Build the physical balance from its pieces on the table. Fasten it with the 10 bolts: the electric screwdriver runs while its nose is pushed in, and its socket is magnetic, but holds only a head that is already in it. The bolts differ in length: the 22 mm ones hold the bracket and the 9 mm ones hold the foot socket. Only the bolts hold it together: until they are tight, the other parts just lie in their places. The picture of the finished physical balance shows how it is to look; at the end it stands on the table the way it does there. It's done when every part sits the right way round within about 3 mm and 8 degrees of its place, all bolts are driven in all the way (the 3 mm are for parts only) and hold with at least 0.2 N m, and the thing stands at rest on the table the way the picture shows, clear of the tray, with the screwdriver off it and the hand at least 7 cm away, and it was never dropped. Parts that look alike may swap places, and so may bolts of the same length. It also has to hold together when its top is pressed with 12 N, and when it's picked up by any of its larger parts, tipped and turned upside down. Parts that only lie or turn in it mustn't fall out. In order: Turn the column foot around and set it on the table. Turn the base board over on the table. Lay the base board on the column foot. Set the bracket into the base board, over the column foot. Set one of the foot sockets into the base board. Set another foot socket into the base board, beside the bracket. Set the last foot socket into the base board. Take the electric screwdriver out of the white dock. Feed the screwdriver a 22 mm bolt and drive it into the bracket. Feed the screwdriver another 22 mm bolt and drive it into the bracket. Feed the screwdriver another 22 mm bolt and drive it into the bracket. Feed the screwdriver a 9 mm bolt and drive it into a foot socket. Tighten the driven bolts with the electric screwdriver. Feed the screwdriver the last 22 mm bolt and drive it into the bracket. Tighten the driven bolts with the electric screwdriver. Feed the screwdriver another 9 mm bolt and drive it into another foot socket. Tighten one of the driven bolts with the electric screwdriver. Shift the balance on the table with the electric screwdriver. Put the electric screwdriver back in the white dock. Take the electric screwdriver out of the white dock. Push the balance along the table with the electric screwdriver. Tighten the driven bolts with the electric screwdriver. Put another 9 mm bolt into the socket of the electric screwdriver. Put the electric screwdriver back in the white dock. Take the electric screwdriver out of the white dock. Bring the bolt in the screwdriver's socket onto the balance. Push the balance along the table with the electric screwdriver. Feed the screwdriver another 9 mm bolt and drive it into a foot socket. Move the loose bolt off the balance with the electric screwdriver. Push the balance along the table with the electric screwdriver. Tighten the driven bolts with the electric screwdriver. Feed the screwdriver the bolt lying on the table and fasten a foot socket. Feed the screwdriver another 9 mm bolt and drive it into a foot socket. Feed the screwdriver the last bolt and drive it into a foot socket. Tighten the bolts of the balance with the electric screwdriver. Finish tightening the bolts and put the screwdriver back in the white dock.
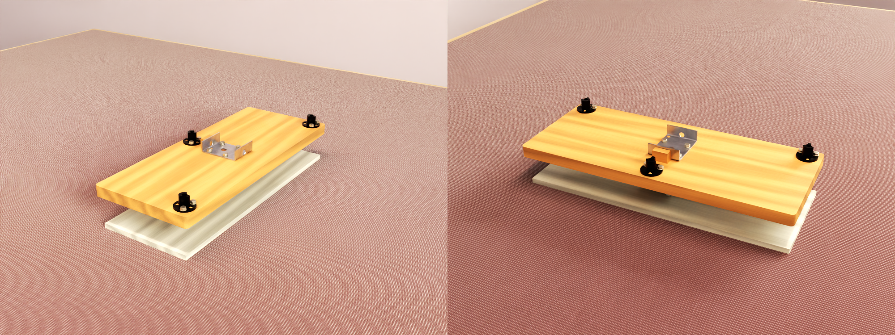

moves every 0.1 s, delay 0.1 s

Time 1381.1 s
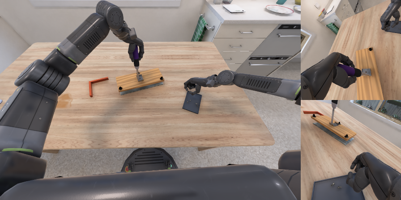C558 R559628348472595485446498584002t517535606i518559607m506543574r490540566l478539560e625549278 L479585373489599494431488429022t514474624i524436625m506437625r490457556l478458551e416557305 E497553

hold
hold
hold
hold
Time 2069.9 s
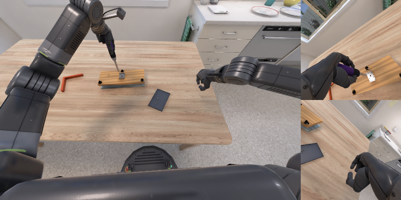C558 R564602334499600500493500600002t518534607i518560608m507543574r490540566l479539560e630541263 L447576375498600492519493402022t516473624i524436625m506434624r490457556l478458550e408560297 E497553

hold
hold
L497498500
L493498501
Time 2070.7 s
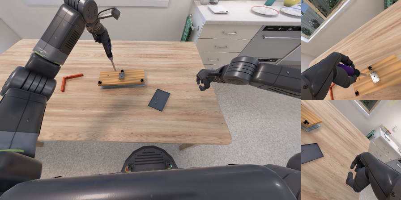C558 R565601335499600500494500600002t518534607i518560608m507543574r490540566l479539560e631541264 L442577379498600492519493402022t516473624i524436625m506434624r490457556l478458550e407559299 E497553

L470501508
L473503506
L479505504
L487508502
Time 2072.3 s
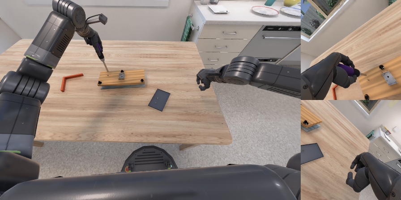C558 R564601334499600500493500600002t518534607i518560608m507543574r490540566l479539560e630541263 L426582381498600493519493402022t516473624i524436625m506434624r490457556l478458550e401561293 E497553

hold
hold
hold
hold
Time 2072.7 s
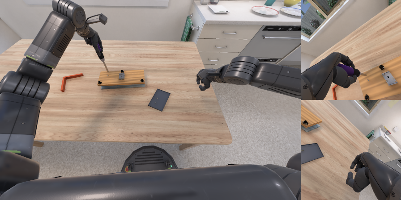C558 R564601334499600500493500600002t518534607i518560608m507543574r490540566l479539560e630541263 L426582381498600493519493402022t516473624i524436625m506434624r490457556l478458550e401561293 E497553

hold
hold
hold
hold
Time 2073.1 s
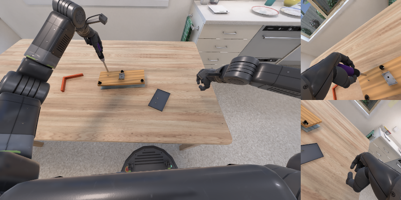C558 R564601334499600500493500600002t518534607i518560608m507543574r490540566l479539560e630541263 L426582381498600493519493402022t516473624i524436625m506434624r490457556l478458550e401561293 E497553

hold
hold
hold
hold
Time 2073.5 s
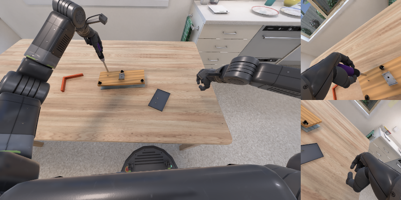C558 R564601334499600500493500600002t518534607i518560608m507543574r490540566l479539560e630541263 L426582381498600493519493402022t516473624i524436625m506434624r490457556l478458550e401561293 E497553

hold
hold
hold
hold
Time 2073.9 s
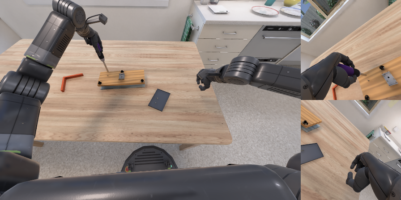C558 R564601334499600500493500600002t518534607i518560608m507543574r490540566l479539560e630541263 L426582381498600493519493402022t516473624i524436625m506434624r490457556l478458550e401561293 E497553

hold
hold
hold
hold
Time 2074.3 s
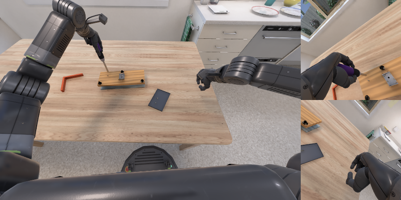C558 R564601334499600500493500600002t518534607i518560608m507543574r490540566l479539560e630541263 L426582381498600493519493402022t516473624i524436625m506434624r490457556l478458550e401561293 E497553

hold
hold
hold
hold
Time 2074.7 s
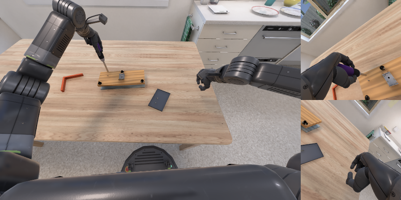C558 R564601334499600500493500600002t518534607i518560608m507543574r490540566l479539560e630541263 L426582381498600493519493402022t516473624i524436625m506434624r490457556l478458550e401561293 E497553

hold
hold
hold
hold
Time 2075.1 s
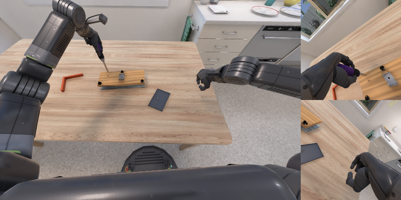C558 R564601334499600500493500600002t518534607i518560608m507543574r490540566l479539560e630541263 L426582381498600493519493402022t516473624i524436625m506434624r490457556l478458550e401561293 E497553

hold
hold
hold
hold
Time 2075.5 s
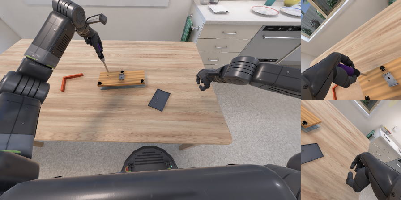C558 R564601334499600500493500600002t518534607i518560608m507543574r490540566l479539560e630541263 L426582381498600493519493402022t516473624i524436625m506434624r490457556l478458550e401561293 E497553

hold
Lt500479493
hold
hold
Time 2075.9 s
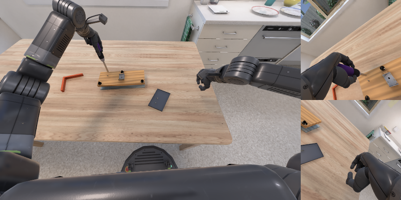C558 R564601334499600500493500600002t518534607i518560608m507543574r490540566l479539560e630541263 L426582381498600493519493402022t516473624i524436625m506434624r490457556l478458550e401561293 E497553

Lt501479493
hold
hold
hold
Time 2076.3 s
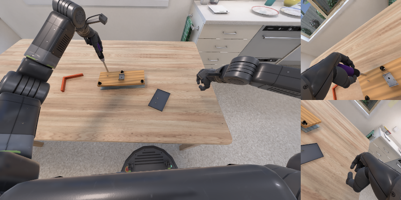C558 R564601334499600500493500600002t518534607i518560608m507543574r490540566l479539560e630541263 L426582381498600493519493402022t516473624i524436625m506434624r490457556l478458550e401561293 E497553

hold
hold
hold
hold
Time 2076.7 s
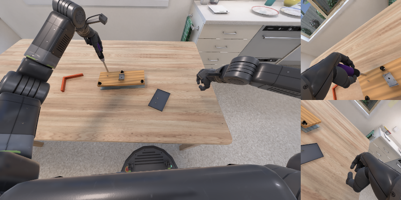C558 R564601334499600500493500600002t518534607i518560608m507543574r490540566l479539560e630541263 L426582381498600493519493402022t516473624i524436625m506434624r490457556l478458550e401561293 E497553

hold
hold
hold
L500500497
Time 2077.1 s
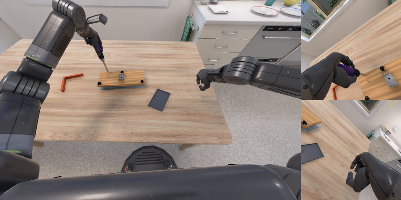C558 R564601334499600500493500600002t518534607i518560608m507543574r490540566l479539560e630541263 L426582381498600493519493402022t516473624i524436625m506434624r490457556l478458550e401561293 E497553

L500501495
L499503492
L499503491
L499503490
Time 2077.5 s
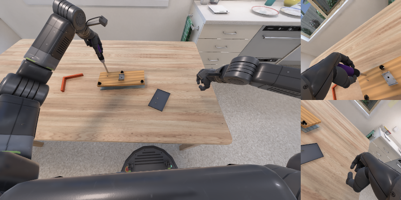C558 R564601334499600500493500600002t518534607i518560608m507543574r490540566l479539560e630541263 L426584379497600493519494402022t516473624i524436625m506434624r490457556l478458550e400562292 E497553

L499502489
L500501488
L501499488t502479493
L501498488499500500500
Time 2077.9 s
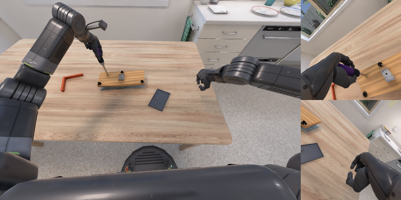C558 R564601334499600500493500600002t518534607i518560608m507543574r490540566l479539560e630541263 L426585374498600493519494402022t516473624i524436625m506434624r490457556l478458550e397565289 E497553

L502498488
L502498488
L501498489
L500498490t501479493
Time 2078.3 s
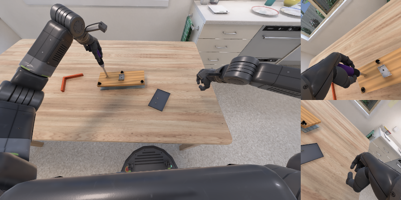C558 R564601334499600500493500600002t518534607i518560608m507543574r490540566l479539560e630541263 L427585370497600492519493402022t516473624i524436625m506434624r490457556l478458550e395566287 E497553

L500498492e495498495
L500498495
hold
hold
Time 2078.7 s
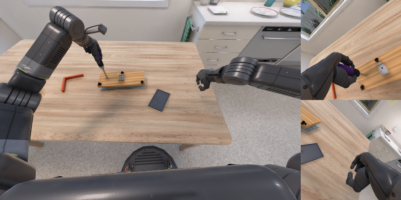C558 R564602334499600500493500600002t518534607i518560608m507543574r490540566l479539560e630542264 L427586369497600492519493402022t516473624i524436625m506434624r490457556l478458550e393566286 E497553

hold
hold
hold
hold
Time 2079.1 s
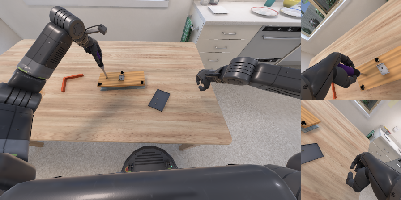C558 R564602334499600500493500600002t518534607i518560608m507543574r490540566l479539560e630542264 L427586369497600492519493402022t516473624i524436625m506434624r490457556l478458550e393566286 E497553

hold
hold
hold
hold
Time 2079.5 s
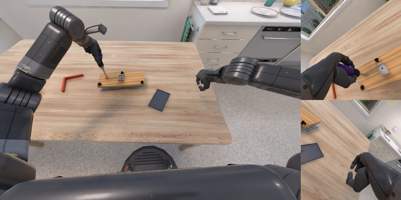C558 R564602334499600500493500600002t518534607i518560608m507543574r490540566l479539560e630542264 L427586369497600492519493402022t516473624i524436625m506434624r490457556l478458550e393566286 E497553

hold
hold
hold
hold
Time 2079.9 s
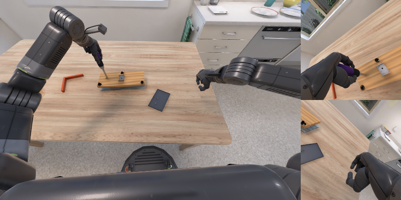C558 R564602334499600500493500600002t518534607i518560608m507543574r490540566l479539560e630542264 L427586369497600492519493402022t516473624i524436625m506434624r490457556l478458550e393566286 E497553

hold
hold
hold
hold
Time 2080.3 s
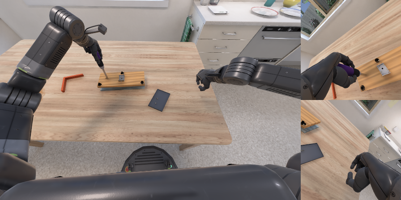C558 R564602334499600500493500600002t518534607i518560608m507543574r490540566l479539560e630542264 L427586369497600492519493402022t516473624i524436625m506434624r490457556l478458550e393566286 E497553

hold
hold
hold
hold
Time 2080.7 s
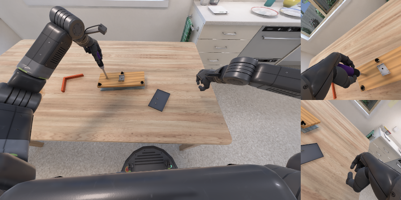C558 R564602334499600500493500600002t518534607i518560608m507543574r490540566l479539560e630542264 L427586369497600492519493402022t516473624i524436625m506434624r490457556l478458550e393566286 E497553

hold
hold
hold
hold
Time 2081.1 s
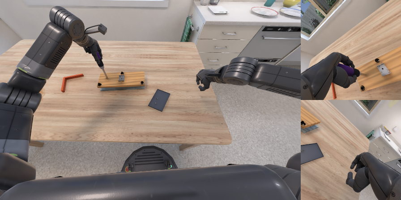C558 R564602334499600500493500600002t518534607i518560608m507543574r490540566l479539560e630542264 L427586369497600492519493402022t516473624i524436625m506434624r490457556l478458550e393566286 E497553

hold
hold
hold
hold
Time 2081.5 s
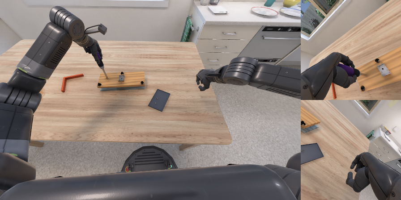C558 R564602334499600500493500600002t518534607i518560608m507543574r490540566l479539560e630542264 L427586369497600492519493402022t516473624i524436625m506434624r490457556l478458550e393566286 E497553

hold
hold
hold
hold
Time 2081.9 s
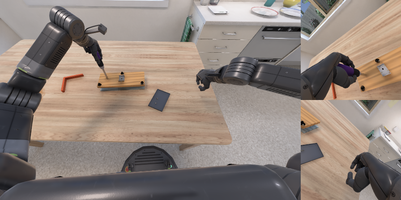C558 R564602334499600500493500600002t518534607i518560608m507543574r490540566l479539560e630542264 L427586369497600492519493402022t516473624i524436625m506434624r490457556l478458550e393566286 E497553

hold
hold
hold
hold
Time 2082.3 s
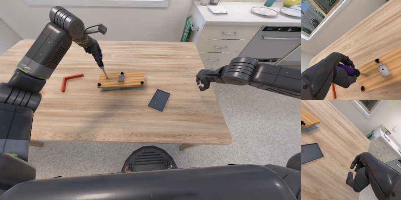C558 R564602334499600500493500600002t518534607i518560608m507543574r490540566l479539560e630542264 L427586369497600492519493402022t516473624i524436625m506434624r490457556l478458550e393566286 E497553

hold
L500495499
L500493500
L499491502
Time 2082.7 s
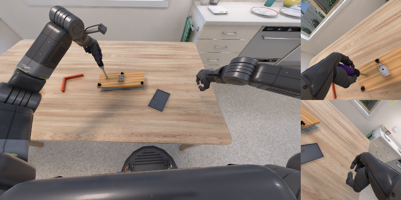C558 R564602334499600500493500600002t518534607i518560608m507543574r490540566l479539560e630542264 L427585369497600492519493402022t516473624i524436625m506434624r490457556l478458550e394565287 E497553

L496492506
L493495511501500500500
L492498513
L492499511
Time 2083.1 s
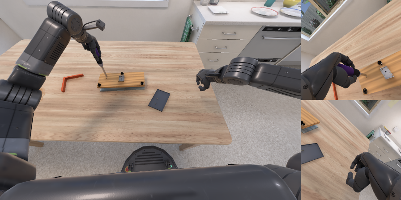C558 R564602334499600500493500600002t518534607i518560608m507543574r490540566l479539560e630542264 L425584373497600492519493402022t516473624i524436625m506434624r490457556l478458550e395564288 E497553

L495498507
L497498502
hold
hold
